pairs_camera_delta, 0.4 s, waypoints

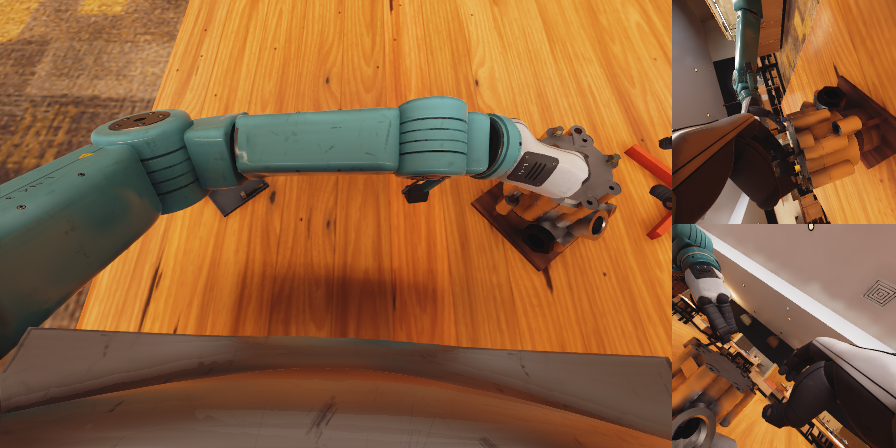R 408 -68 391, -24 -41 88, -21 -86 -46, 48, tips 15 16 124, 21 78 125, 4 79 125. L 279 -92 415, 58 -41 70, -78 -53 33, 0, tips 18 -37 106, 19 -53 107, 7 -45 65. Base. Head 3 66. Camera 503, 0 -40 -92

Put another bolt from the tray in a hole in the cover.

R: position x=+0 y=+0 z=+0 grip=+1 thumb thumb_x=+0 thumb_y=+0 thumb_z=+0 index index_x=+0 index_y=+0 index_z=+0 middle middle_x=+0 middle_y=+0 middle_z=+0 | L: position x=-4 y=+3 z=-3 rotation rx=+6.4 ry=+5.2 rz=-2.3 thumb thumb_x=+1 thumb_y=-3 thumb_z=-1 index index_x=+0 index_y=+2 index_z=-1 middle middle_x=+0 middle_y=+0 middle_z=+0 | base forward=+0 left=+0 turn_left=+0.0
